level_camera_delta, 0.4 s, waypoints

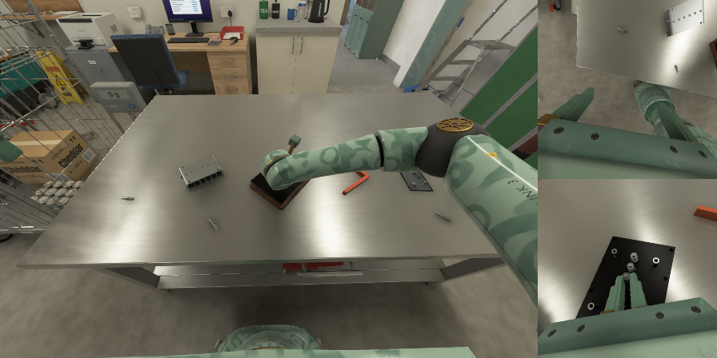R 57 450 418, 15 72 67, 98 0 -22, 11. L -414 160 183, 0 100 0, 100 0 2, 110. Base. Head -1 50. Camera 512, 0 77 64, 100 0 0

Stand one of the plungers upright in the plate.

R500503499500501500490 L500500500 B500501500
